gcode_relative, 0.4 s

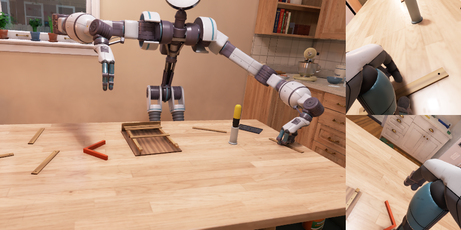R 598 -480 305, 0 0 -100, 100 0 0, 119, tips 21 -13 152, 30 130 154, 6 130 154. L 701 458 3, -11 -3 -99, -28 96 0, 20, tips 24 -30 134, 25 -86 136, 8 -54 93. Base. Camera 1828 -565 539, -91 30 -29, 29 95 8

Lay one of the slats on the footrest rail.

T2 G91 G1 X0.6 Y0.8 Z-2.6 A-0.1 B0.1 C0.5 S19.5
T2 M100 (thumb) 0.0 -1.1 0.0
T2 M100 (index) 0.0 1.2 -0.1
